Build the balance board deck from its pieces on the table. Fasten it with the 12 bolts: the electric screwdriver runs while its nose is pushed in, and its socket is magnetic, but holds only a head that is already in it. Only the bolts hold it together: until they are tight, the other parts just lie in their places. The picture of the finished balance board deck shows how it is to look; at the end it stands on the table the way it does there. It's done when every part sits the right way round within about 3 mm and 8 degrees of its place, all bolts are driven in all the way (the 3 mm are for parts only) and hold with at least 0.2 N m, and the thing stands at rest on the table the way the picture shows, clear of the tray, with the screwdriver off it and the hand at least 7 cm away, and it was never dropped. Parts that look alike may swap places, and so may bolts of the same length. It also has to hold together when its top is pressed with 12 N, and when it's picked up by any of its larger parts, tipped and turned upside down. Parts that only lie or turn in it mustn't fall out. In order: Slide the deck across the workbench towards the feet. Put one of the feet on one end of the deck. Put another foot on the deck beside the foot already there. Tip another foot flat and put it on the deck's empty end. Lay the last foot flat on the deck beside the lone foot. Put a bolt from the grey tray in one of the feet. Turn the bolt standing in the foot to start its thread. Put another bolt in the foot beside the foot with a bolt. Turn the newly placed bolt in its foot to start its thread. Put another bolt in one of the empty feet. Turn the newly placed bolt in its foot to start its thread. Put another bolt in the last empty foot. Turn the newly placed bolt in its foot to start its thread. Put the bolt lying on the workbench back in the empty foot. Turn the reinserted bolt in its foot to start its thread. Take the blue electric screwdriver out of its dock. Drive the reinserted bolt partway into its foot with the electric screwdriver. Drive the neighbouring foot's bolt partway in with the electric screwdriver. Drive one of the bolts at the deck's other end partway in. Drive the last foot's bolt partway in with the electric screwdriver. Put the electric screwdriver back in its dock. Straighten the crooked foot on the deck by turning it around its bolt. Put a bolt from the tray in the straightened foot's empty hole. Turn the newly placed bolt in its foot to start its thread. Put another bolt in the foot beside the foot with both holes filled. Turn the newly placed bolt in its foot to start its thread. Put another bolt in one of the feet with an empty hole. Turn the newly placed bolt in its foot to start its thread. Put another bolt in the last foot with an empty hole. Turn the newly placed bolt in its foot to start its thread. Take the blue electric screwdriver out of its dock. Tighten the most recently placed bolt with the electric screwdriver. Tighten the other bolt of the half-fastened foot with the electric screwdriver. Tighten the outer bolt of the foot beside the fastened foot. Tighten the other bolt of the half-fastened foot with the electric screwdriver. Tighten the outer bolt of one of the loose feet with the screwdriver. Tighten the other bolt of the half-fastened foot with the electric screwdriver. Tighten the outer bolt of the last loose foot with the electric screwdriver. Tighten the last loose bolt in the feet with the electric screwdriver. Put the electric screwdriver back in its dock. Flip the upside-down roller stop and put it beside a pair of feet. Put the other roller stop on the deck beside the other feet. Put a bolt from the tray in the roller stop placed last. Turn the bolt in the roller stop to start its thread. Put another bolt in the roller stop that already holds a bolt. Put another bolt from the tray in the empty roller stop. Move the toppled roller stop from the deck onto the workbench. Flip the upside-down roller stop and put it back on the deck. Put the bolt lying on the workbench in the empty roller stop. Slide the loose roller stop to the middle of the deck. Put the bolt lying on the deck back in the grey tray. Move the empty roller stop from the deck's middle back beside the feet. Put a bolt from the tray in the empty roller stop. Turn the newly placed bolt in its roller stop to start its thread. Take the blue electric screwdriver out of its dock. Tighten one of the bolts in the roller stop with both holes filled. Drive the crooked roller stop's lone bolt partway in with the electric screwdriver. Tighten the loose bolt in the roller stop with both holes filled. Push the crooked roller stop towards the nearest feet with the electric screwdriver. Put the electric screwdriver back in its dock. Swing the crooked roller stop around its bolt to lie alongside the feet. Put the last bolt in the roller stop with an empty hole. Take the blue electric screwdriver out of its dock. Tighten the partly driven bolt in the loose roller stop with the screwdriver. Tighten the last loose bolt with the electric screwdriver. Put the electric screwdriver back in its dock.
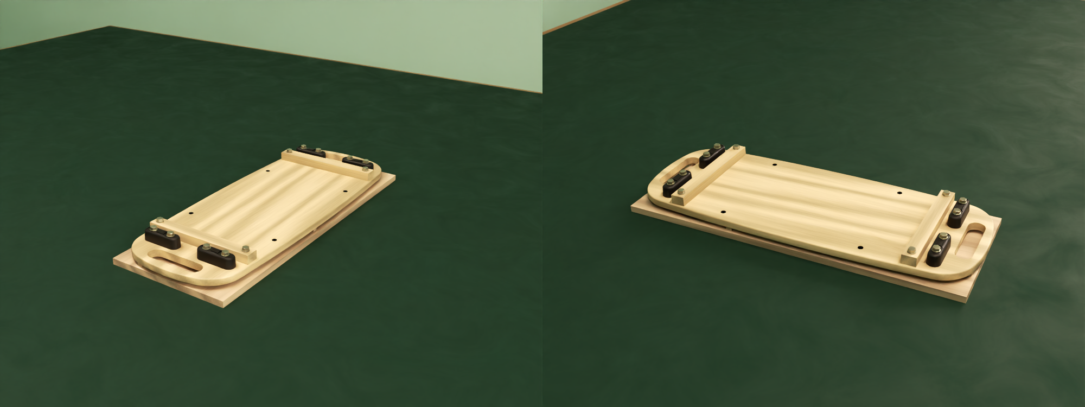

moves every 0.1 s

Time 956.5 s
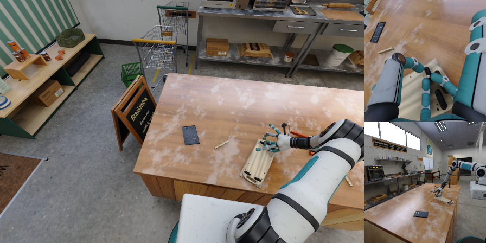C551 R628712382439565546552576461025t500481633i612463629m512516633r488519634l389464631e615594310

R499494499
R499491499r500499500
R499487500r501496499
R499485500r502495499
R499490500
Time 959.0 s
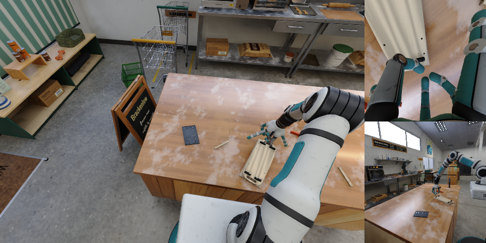C551 R626704384489599509507492599017t500484633i612463629m510513633r490514632l387463629e593571317

R498500500502455493500
R499501501502455493500
R499501501501455493500
R499501500501454494500
R498500500500454495500
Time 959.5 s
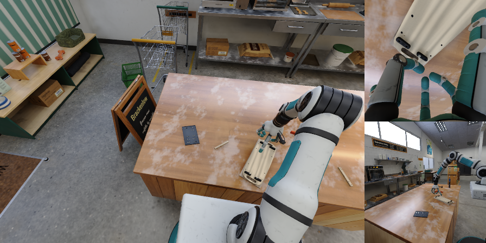C551 R626705384495600504429493570017t500484633i612463629m510513633r490514632l387463629e591571319

R498500500500454495500
R498501501499456496500
R499503501499463497500
R499505502499471497500
R498505502500481498500
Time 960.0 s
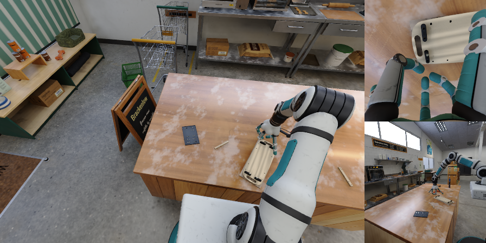C551 R625707385500600501400500508017t500484633i612463629m510513633r490514632l387463629e589573321

R498503501500489499500
R499501499500495500500
R500500499
R500499499500500500500
R500499499
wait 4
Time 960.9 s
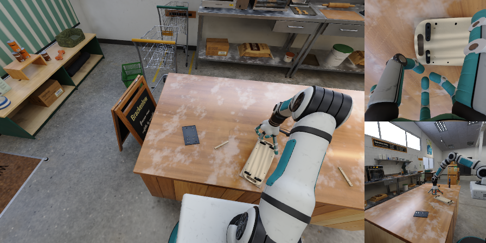C551 R625707385500600500400500501017t500484633i612463629m510513633r490514632l387463629e589574322

hold
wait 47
R500499499500503500500
R502502496500519500500r501499500
R505504492500536500500
R506505490500544500500
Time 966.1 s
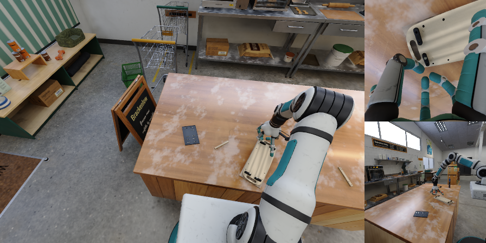C551 R627709384500600500407500537016t500484633i612463629m510513633r491513632l387463629e590574321

R506505490500545500500
R506506490500544500500
R506506492500541500500
R504507495500528500500
R502507497500514500500
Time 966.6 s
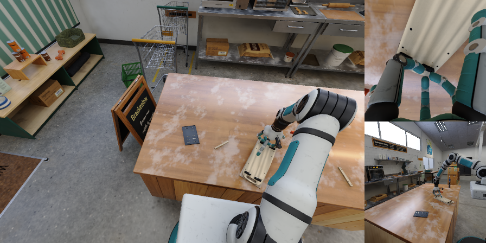C551 R629713380500600500450500587016t500484633i612463629m510513633r491513632l387463629e592575321

R500504498
R500501499
hold
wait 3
R499501499
R499503499
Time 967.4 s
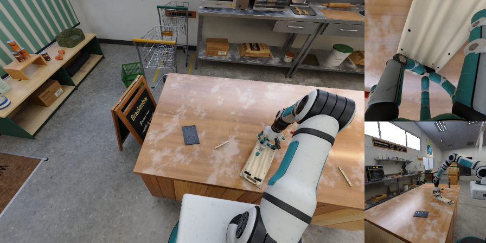C551 R630714380500600500452500588016t500484633i612463629m510513633r491513632l387463629e592576321

R499504499
R500503500
hold
hold
Rt500502500m499499500r501499500
Rt500505500m497496500r503496500
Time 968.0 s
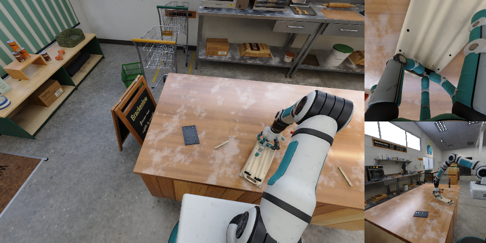C551 R629716380500600500452500588015t500484633i612463629m510513633r491512632l387463629e593577322

Rt500505500
Rt500505500m497496500r503496500
Rt500505500m497496500r503496500
Rt500505500m496496500r503496500
Rt500500499m496496500
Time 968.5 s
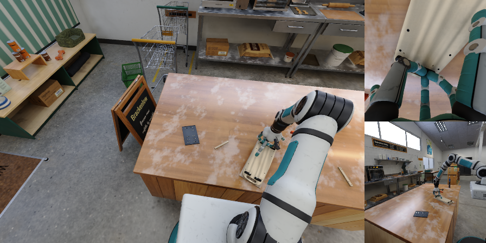C551 R630715380500600500452500588003t500491633i612463629m507508634r494507634l387463629e593577322

Rt500501499m498499498r502499498
Rt500502498i498501502l503501503
Ri496502504m500500498l504501504
Ri495502505r500499499l505502504
Ri495501504l504501504
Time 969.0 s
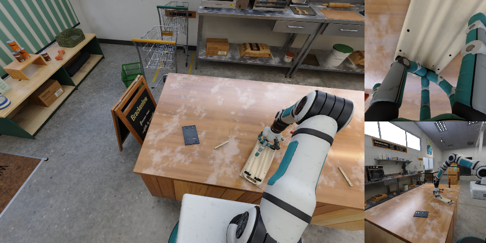C551 R630716380500600500452500588003t500491633i609465633m506508633r495507633l391465633e593577322

Ri498501502
Rl502501502
Ri499500500l501500501
Ri501499499
Ri501499499l499500499
Ri499500501l499500499
R500499500500501500500i500501500
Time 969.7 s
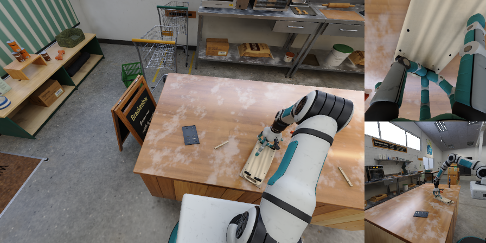C551 R630716380500600500452500588003t500491633i608465634m506508633r494507633l394466635e593577322

R500499500500516500500i501500499m500498499
R500500499500536500500i501500499
R499500499500548500500i499500501
R499500499500551500500m499499499
R499500499500552500500
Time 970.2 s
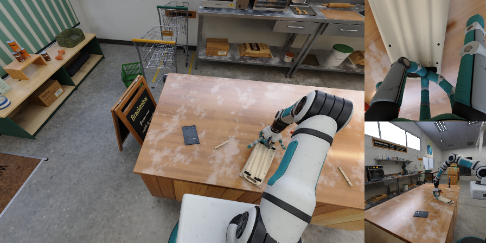C551 R629716380500600500504500600002t500491633i608465634m507508633r494507632l394466636e593578322

R500500499500552500500i501500499
R500500499500552500500
R500500500500552500500
R500500500500551500500
R500500499500551500500
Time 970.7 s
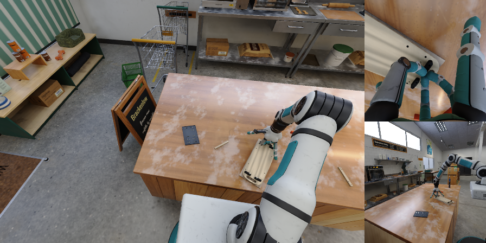C551 R630716380500600500590500545002t500492632i606466636m507508633r494507632l394466636e593578322

R500500499500552500500r501499500
R500500499500552500500
R499500499500551500500
R500500499500551500500
R500500499500552500500
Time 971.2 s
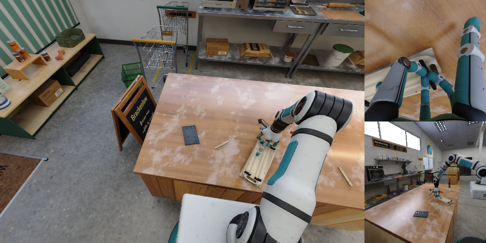C551 R630716380500600500588500452002t500492632i606466636m507508633r494507633l394466636e593578322

R500500499500552500500
R500500499500551500500
R500500499500551500500
R500500499500552499500
R500499500500551499500l497499497
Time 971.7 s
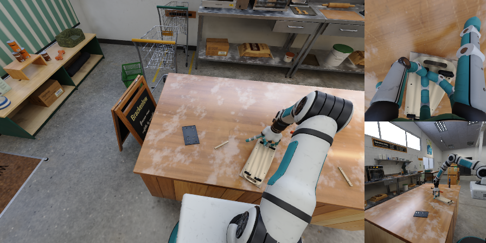C551 R630716380500600500509500400002t500492632i606466636m507508633r495507633l394466636e593578322

R500499500500536500500i501499499l499499499
R500498500500515500500t500499500i501500500m500501500r500501500l499500500
R500497500500489500500
R500497500500467500500t500498500m501501500r499501500
R500495499500454500500i500500501m501501500r499501500l499500500
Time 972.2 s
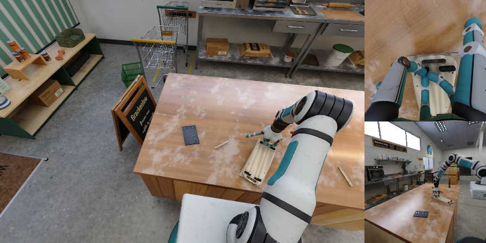C551 R630715380500600500500500400004t500491632i606466636m507509633r494508633l395466636e593578322

R500494499501450500500t500497500i500499500m502502500r498502500l502500502
R500492499501449500500t500494500i501499499m503505500r496505500l499499499
R500492499500449500500t500496500i504499497m501502500r498503500l496498497
R499492499500449500500t500497500i505499496m501502499r499503500l494498494
R499493500500450500500t500498500i504499497m501502499r499502500l494498495
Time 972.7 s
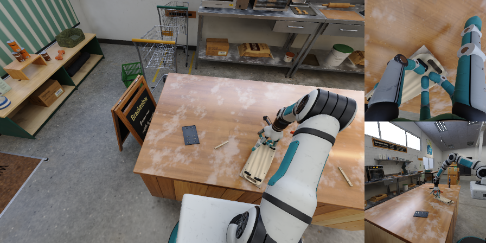C551 R630712380500600500581500442013t500486632i607465634m509512633r491511633l391465633e592575321

R498494501500450500500i504498496
R498495502500449500500i504498496m500501500
R498497502500449500500l496499496
R498498502500449500500
R497498502500449500500i501500499
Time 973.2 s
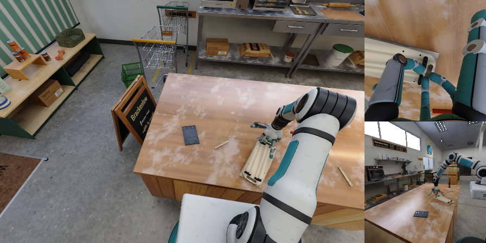C551 R629710382500600500595500532016t500484632i612463629m510513632r491513633l389464631e591574321

R497498502500450500500l497499497
R498497502500450500500
R498497502500449500500
R498497501500449500500
R498498501500450500500
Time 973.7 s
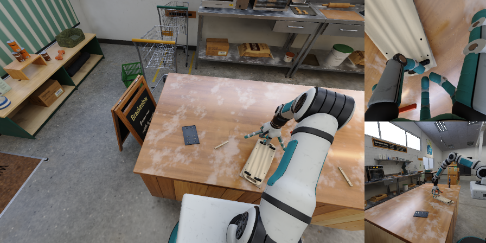C551 R628709383500600500528500596016t500484632i613463629m510513632r491513633l389464631e590574321

R497498501500450500500
R497497502500449500500
R497497502500449500500
R497498502500449500500
R497498502500449500500
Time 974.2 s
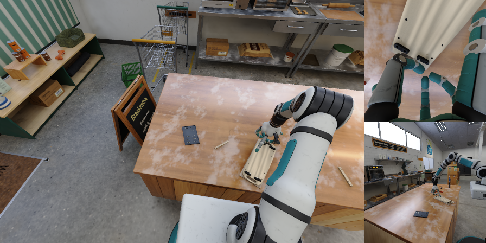C551 R626708384500600500438500579016t500484632i613463629m510513632r491513633l389464631e589574321

R498498502500450500500
R498498501500453500500
R498498501500458500500
R498498501501469500500
R499498501501480500500
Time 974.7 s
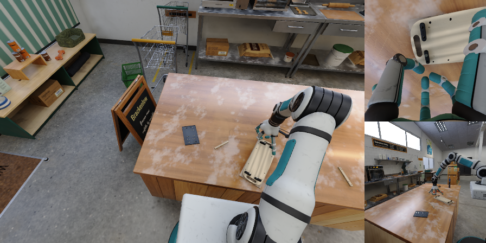C551 R625708386500600500401500511016t500484632i613463629m510513632r491513633l389464631e589574322

R500498500500490500500
hold
hold
hold
hold
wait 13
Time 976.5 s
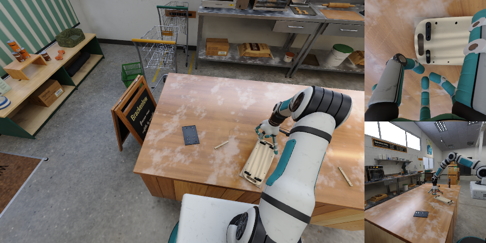C551 R625707386500600500400500502016t500484632i613463629m510513632r491513633l389464631e589574322

R500500498500497500500l498499498
R504503494500481500500
R508507489500465500500
R510509487500458500500l499500499
R509509487500459500500
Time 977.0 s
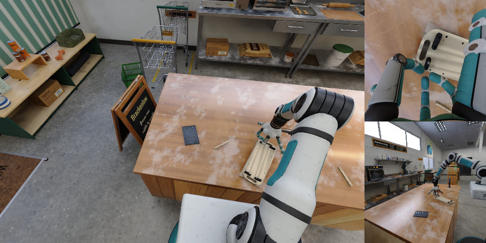C551 R628710382500600500408500460016t500484632i613463629m510513632r491513633l388463630e591575321

R506509491501473500500
R502509496501488500500l498499498
R500505498500496500500
Rl498499498
hold
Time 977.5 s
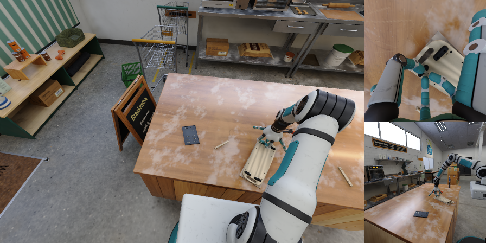C551 R630714380500600500422500437016t500484632i613463629m510513632r491513633l387463629e593576321

hold
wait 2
R500501500
R500502500
R500503499500500499500
R500503499
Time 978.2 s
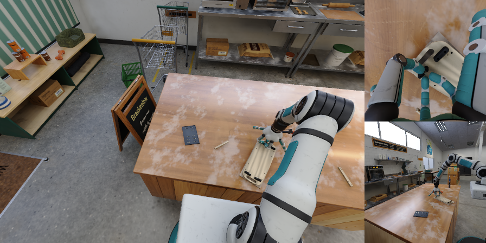C551 R630715380500600500422500437016t500484632i613463629m510513632r491513633l387463629e593577321

R500502499
hold
hold
Rt500503500m498498500r502497500
Rt500504500m497496500r503496500
Rt500504500r503496500
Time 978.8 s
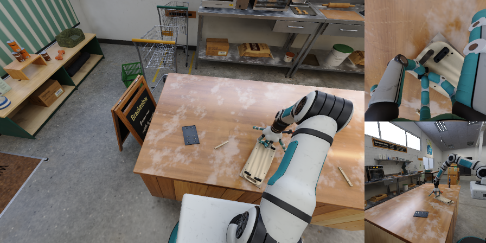C551 R630716380501600500422501437010t500487632i613463629m508511632r492511633l387463629e593578322

Rt500504500m497496500r503496500
Rt500504501m497496500r503496500
Rt500504501m497496500r503496500
Rt500505500m496495500r504495501
Rt500501498i499500501m499499498r502499498l501500501
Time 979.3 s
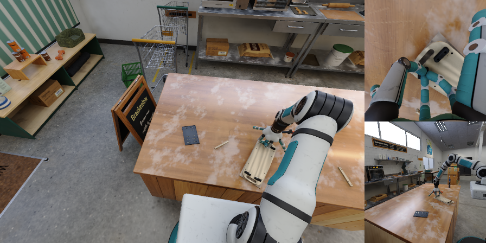C551 R630715380501600500422501437002t500491634i613463629m506507635r494507635l387463629e593578322

Ri497501503r502499497l502501502
Ri495502504r502499496l503501503
Ri496501503l503501503
Ri497501502m499499500
Ri498501502r501498499
Ri498501502
hold
Rt500501500r501498498l501500501
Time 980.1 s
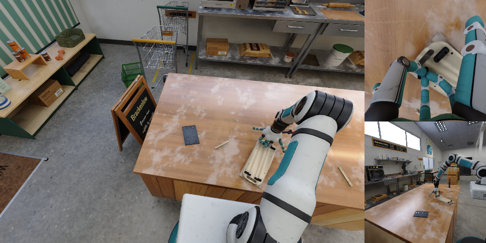C551 R630716380500600500422501437003t500490632i606466635m506508633r494507634l391464632e593578322

hold
hold
R499499500500509500500
R499499500500529500500
R500499499500546500500t500502499
